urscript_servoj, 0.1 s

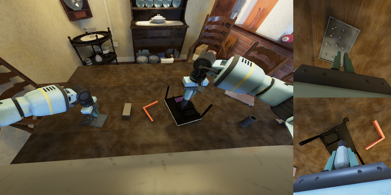R joints 91 47 -74 97 -101 95 -132, 503 -269 203, 0 0 -100, 0 100 0, 33. L joints 93 46 -104 82 83 -65 -55, 512 319 42, 0 0 -100, 100 -8 0, 10. Torso joints 474. Base. Camera 144 -5 630, 64 -4 -76, -6 -100 0
servoj([1.5829, 0.8249, -1.2913, 1.6988, -1.7572, 1.6524, -2.3023]) # right
rq_move(180) # right
servoj([1.6242, 0.8036, -1.8130, 1.4385, 1.4433, -1.1343, -0.9605]) # left
rq_move(232) # left
set_torso([0.474])
set_base([0.000, 0.000, 0.0000])

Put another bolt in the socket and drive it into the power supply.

servoj([1.5776, 0.8255, -1.2939, 1.6998, -1.7633, 1.6452, -2.3023]) # right
rq_move(203) # right
servoj([1.6251, 0.8030, -1.8127, 1.4380, 1.4435, -1.1352, -0.9605]) # left
